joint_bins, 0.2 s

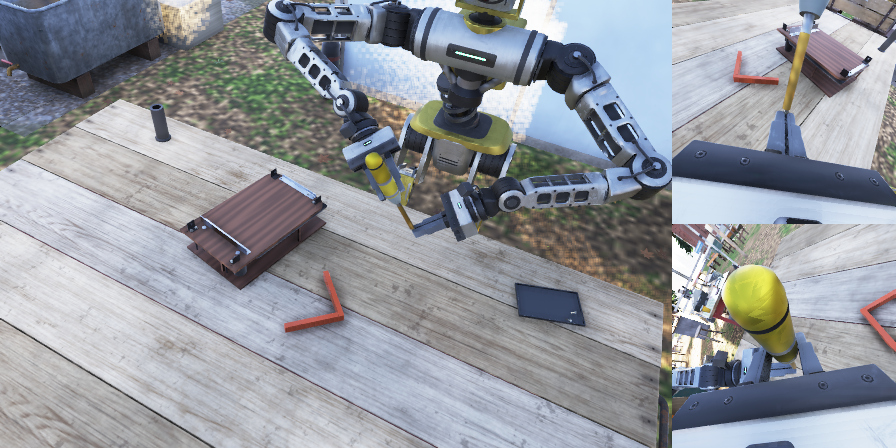R joints 101 46 -111 113 63 -18 68, 501 -30 256, 49 71 -51, 51 -70 -50, 33. L joints 57 50 -83 113 -125 23 10, 457 38 133, 43 -74 -52, -87 -50 -1, 2. Torso joints 407. Base. Camera 1273 182 921, -66 -28 -70, -44 90 6

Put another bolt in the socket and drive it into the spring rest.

129 128 128 128 130 128 127 55 135 129 122 130 126 127 134 0 126 128 128 128
